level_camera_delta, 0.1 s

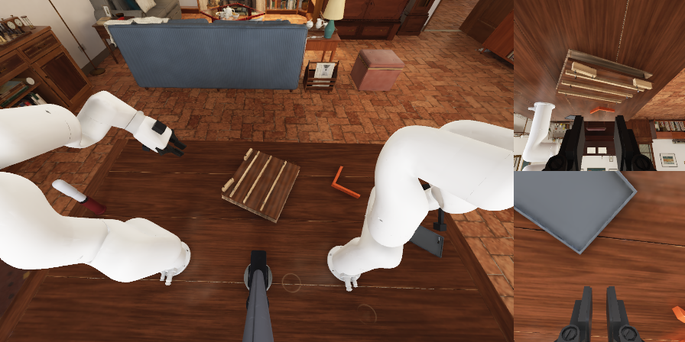R 630 713 331, -2 99 15, -100 0 -9, 14. L -312 549 510, 64 77 -2, 3 0 100, 30. Camera 799, 0 81 59, 100 0 0

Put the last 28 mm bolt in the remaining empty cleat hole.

R530505461521526497500 L500500500
